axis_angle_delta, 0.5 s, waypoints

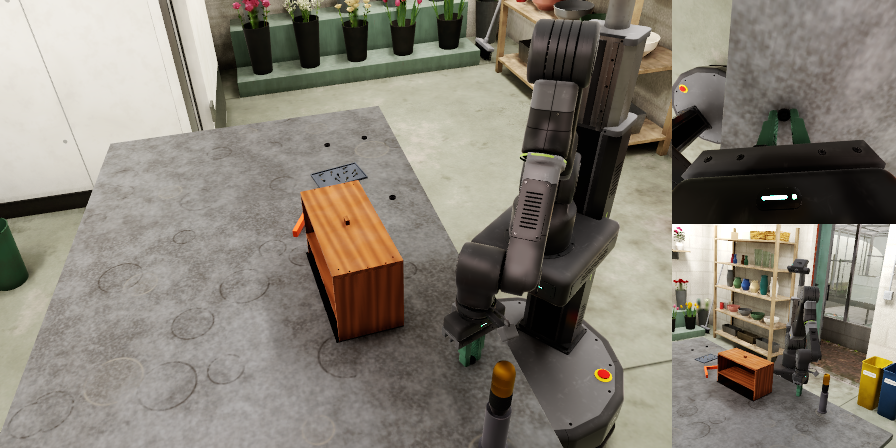R 496 87 12, 1 0 -100, 97 -25 1, 17. Base. Camera 1143 447 867, -55 -60 -59, -69 72 -8

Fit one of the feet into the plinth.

position: 2.6 -5.0 13.6; rotation: -0.89 -0.08 0.44 30.2; gripper: 0.0
